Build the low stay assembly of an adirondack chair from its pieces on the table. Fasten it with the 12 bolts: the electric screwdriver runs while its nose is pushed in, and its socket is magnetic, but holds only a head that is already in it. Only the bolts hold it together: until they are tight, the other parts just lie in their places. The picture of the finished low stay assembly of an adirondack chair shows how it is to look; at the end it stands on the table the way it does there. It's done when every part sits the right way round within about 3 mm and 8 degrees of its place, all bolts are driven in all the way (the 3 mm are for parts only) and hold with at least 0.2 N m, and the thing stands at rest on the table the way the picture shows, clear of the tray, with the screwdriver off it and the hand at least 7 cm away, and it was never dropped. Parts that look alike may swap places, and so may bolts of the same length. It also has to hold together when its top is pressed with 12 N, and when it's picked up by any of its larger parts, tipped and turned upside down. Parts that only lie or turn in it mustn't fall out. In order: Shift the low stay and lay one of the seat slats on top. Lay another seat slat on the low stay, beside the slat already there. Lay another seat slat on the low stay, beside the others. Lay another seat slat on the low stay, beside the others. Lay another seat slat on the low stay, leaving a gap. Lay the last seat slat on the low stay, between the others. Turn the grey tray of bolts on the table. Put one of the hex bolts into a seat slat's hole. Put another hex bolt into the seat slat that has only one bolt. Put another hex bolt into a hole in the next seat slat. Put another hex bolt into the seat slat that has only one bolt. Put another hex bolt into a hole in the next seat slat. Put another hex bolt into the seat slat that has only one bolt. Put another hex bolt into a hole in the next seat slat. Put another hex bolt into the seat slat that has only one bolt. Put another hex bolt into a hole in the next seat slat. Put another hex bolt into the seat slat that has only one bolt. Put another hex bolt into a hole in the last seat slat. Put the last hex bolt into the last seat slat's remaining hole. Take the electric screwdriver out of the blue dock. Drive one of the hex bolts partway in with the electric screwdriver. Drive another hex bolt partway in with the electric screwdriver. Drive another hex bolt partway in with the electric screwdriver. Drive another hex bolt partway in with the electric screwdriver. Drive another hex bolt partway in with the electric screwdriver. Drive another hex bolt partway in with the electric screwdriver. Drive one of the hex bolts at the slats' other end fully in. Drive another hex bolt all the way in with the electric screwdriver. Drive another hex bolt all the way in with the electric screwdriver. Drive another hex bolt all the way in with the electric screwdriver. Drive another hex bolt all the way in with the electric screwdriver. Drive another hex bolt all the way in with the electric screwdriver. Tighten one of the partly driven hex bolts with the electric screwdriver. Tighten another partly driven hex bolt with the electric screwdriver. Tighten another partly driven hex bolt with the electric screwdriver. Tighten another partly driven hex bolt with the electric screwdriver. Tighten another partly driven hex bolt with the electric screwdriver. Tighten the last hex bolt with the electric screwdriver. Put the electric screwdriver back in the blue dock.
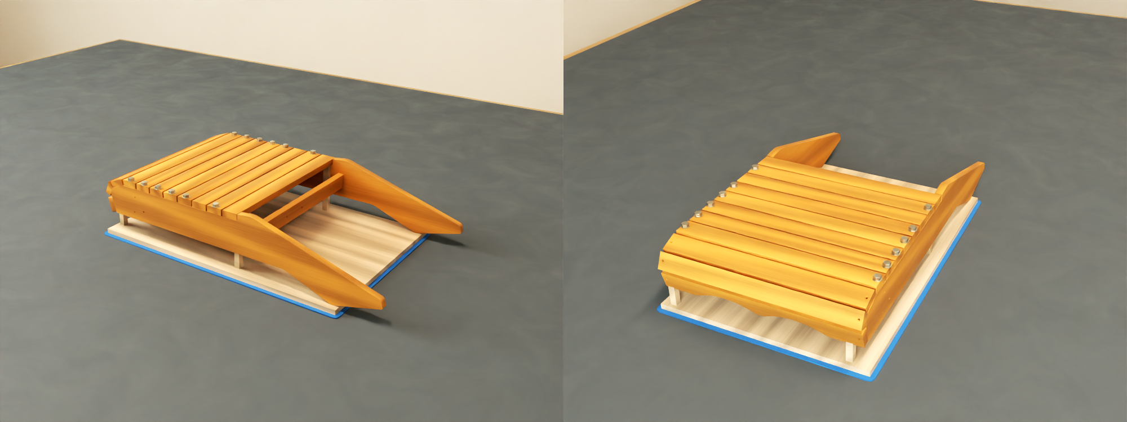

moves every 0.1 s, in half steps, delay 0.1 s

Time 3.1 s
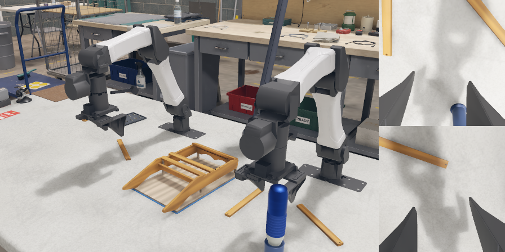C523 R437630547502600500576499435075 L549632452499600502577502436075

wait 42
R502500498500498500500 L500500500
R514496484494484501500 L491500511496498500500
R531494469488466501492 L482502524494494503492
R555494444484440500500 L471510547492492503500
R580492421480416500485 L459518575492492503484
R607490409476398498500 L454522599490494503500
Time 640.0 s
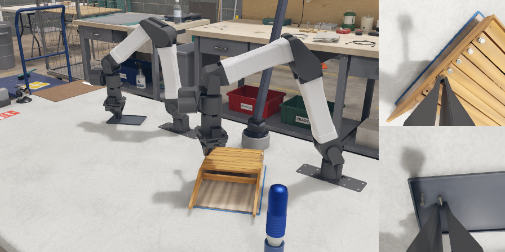C523 R423654646498600500600502490010 L509638521499600500596501526006

hold
hold
hold
hold
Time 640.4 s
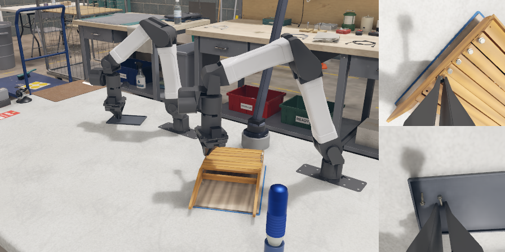C523 R423654646498600500600502490010 L509638521499600500596501526006

hold
hold
hold
hold
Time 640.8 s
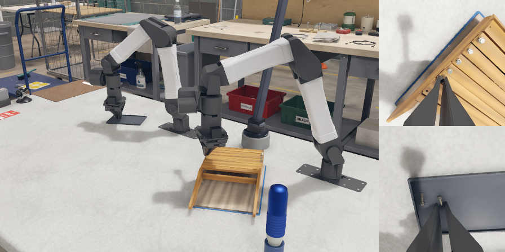C523 R423654646498600500600502490010 L509638521499600500596501526006

hold
hold
hold
hold
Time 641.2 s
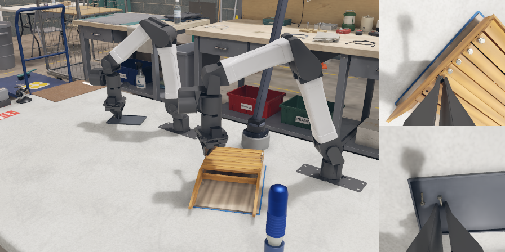C523 R423654646498600500600502490010 L509638521499600500596501526006

hold
hold
hold
hold
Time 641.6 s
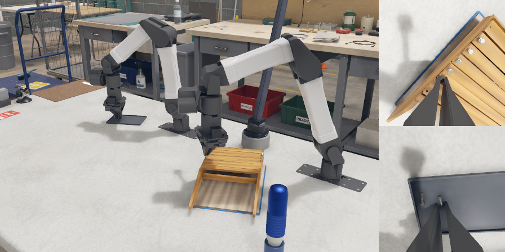C523 R423654646498600500600502490010 L509638521499600500596501526006

hold
hold
L496504504500500500500
L496488500500500504500
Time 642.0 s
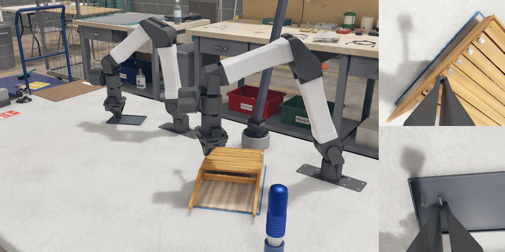C523 R423654646498600500600502490010 L509638521499600500596501526006

L496474498499500508500
hold
L496476498
L495478492499494508500
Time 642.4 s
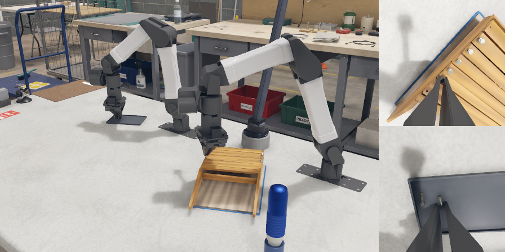C523 R423654646498600500600502490010 L509638521499600500596501526006

L493478489499490508500
L494478497
L493480507
hold
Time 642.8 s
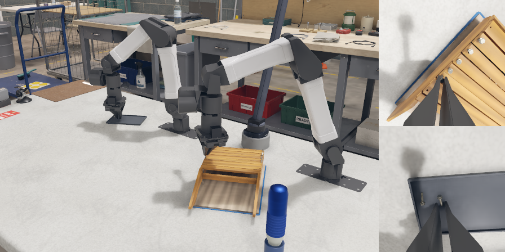C523 R423654646498600500600502490010 L509637520498600499596502528006

L495486509500496504500
L499504506500498500500
L501522506499498494500
L503528506499498490500
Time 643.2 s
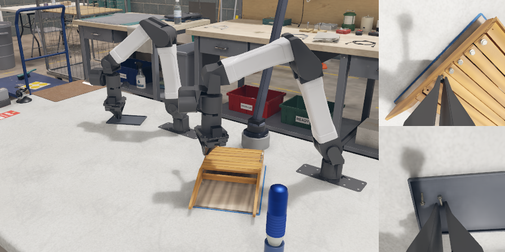C523 R423654646498600500600502490010 L509637521498600499595502530006

L504532502
L507532493497500490500
L508526483497502490500
L510524479
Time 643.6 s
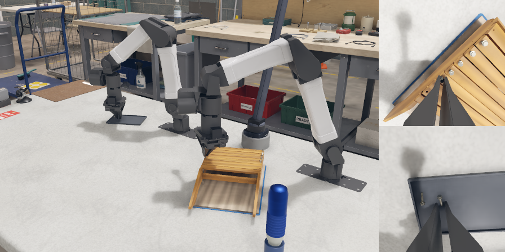C523 R423654646498600500600502490010 L509638521500600499595500530006

L512524477495504490500
L512524477
L512524477493502491500
L511524475
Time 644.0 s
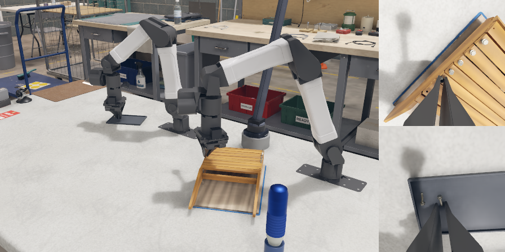C523 R423654646498600500600502490010 L509639520500600499596500529006

hold
L507520489495500492500
L502514504499498494500
L503514508
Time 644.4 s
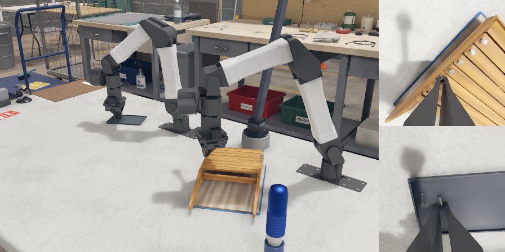C523 R423654646498600500600502490010 L509639520500600499596500528006

hold
hold
L502514502
hold
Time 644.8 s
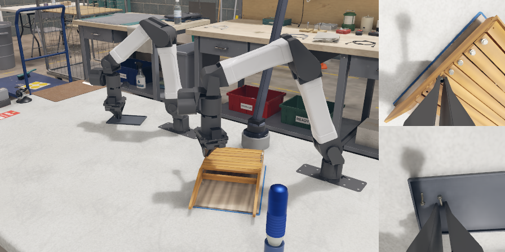C523 R423654646498600500600502490010 L509639521500600500596500529006

hold
hold
hold
hold
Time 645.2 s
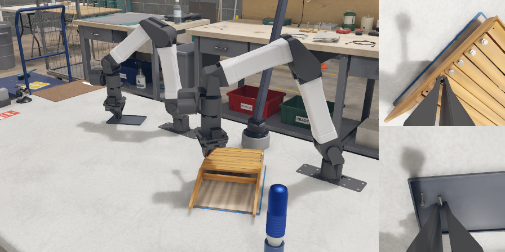C523 R423654646498600500600502490010 L509639521500600500596500529006

hold
hold
hold
hold
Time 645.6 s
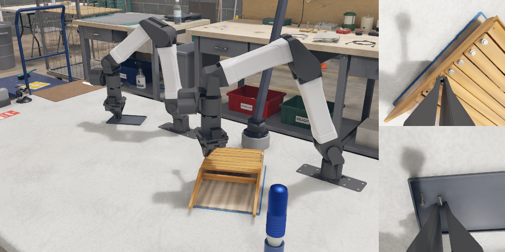C523 R423654646498600500600502490010 L509639521500600500596500529006

hold
hold
hold
hold
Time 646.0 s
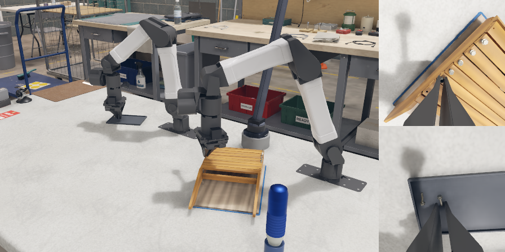C523 R423654646498600500600502490010 L509639521500600500596500529006

hold
hold
hold
hold
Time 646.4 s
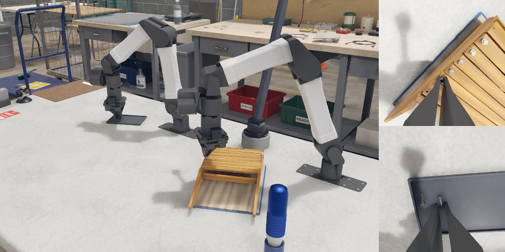C523 R423654646498600500600502490010 L509639521500600500596500529006

hold
hold
hold
R504514504500504496490 L502512502500500496514
L500506502500500498510
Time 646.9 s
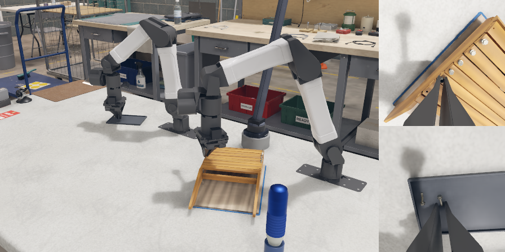C523 R423654646498600500600502490010 L509639521500600500596500529006

L498498500500500500500
L498496500500500502500
hold
hold
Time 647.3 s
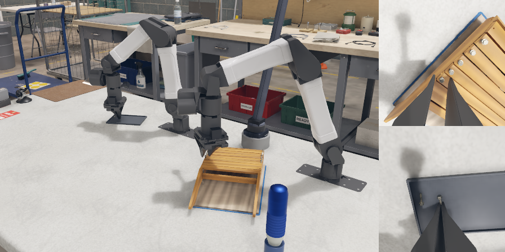C523 R424654646499600500600501490001 L509638521500600500596500529020

R500510504
R500492502500506500500
R498470496498510504500 L498496502
R498454476494518505500 L496484502499502506500
R495440450490528505500 L496472500499500510500
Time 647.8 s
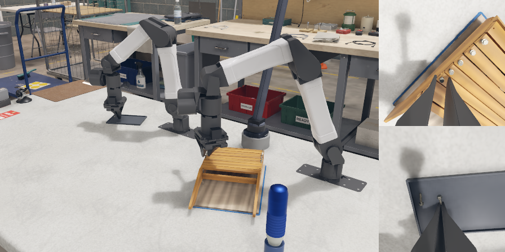C523 R424654646499600500599501489001 L509638521500600500596500529016

R492432418485542508500 L494466501
R494432386481554506500 L494464501499502512500
R505440357474564503500 L492456503497502512500
R518446339472572497500 L488450505495506515500
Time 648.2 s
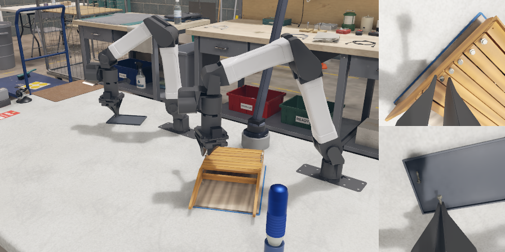C523 R422647637497600496597502476001 L509637521498600500596502529016

R531450332469574491500 L471442507492512525500
R539452329471574487500 L453436509488520535500
R547452332470572483500 L447440515485528546500
R554454338472572481500 L442448522479534552500
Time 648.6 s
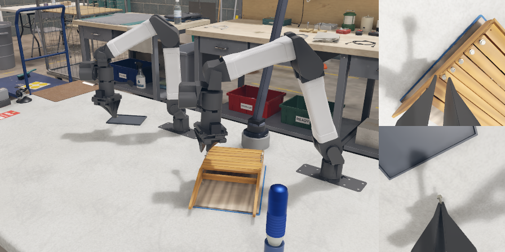C523 R425643615498599485588495453001 L507634521493600498596507526016

R560454341473570477500 L441450528478538559500
R564450343477568474500 L445458534476538561500
R569448344479568470500 L445460536474538561500
R573446346481566468500 L442456538474536565500
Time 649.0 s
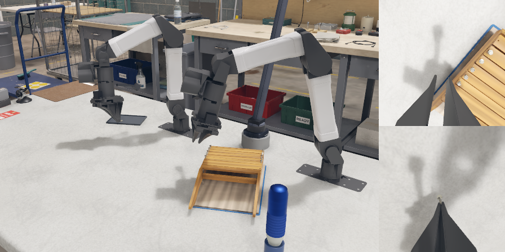C523 R432639594503597476573481434001 L501629526470595494595530509016

R581446351482566464500 L442446538475534567500
R588444358484566459500 L444440540475534569500
R599444363487564455500 L450436539477532569500
R607446368491564453500 L456434541477528569500
